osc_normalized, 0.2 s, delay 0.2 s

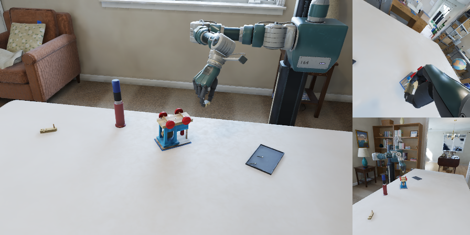R 422 -444 163, 0 0 -100, 84 -55 0, 14, tips 15 27 124, 15 67 125, 6 45 63, -10 43 56, -22 42 51. Base. Camera 1393 -425 662, -85 -12 -51, -15 99 1

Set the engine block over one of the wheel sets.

[0.038, -0.087, -0.006, -0.002, -0.003, -0.126, 1.00, 0.000, 0.000, 0.000, 0.000, 0.000, 0.000, 0.000, 0.000, 0.000, 0.000, 0.000, 0.000, 0.000, 0.000, 0.000, 0.000, 0.000, 0.000]
